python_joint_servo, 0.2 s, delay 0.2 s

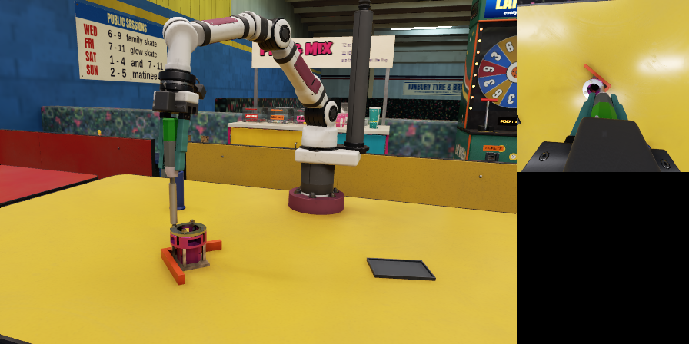R joints 22 45 59 -21 81 -37, 507 -198 204, 14 -2 -99, -16 -99 0, 28. Camera 1145 196 340, -93 -31 -20, -32 95 2
arm.servo_j([0.388, 0.780, 1.032, -0.365, 1.415, -0.646])
arm.gripper.move(0.028)

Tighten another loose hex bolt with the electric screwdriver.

arm.servo_j([0.360, 0.716, 1.099, -0.378, 1.410, -0.612])
arm.gripper.move(0.000)
